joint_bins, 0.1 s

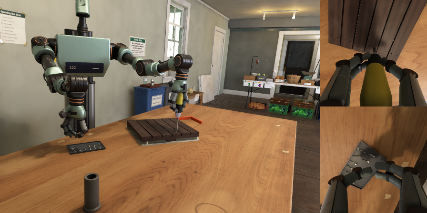R joints 50 -12 51 -11 -106 146, 627 -139 813, -7 -6 -100, -75 -66 9, 4, tips 0 -11 129, 12 10 131, -12 10 131. L joints 69 11 35 6 -106 -91, 681 344 921, -1 -4 -100, -14 99 -3, 23, tips 0 25 145, 12 -14 146, -12 -17 146. Torso joints 641. Base. Camera 1608 -264 1168, -86 47 -21, 47 88 5

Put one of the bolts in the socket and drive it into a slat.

128 128 128 128 128 128 9 128 128 128 128 128 128 128 128 128 128 128 128 128 128 128 17 128 128 128 128 128 128 128 128 128 128 128 128 128
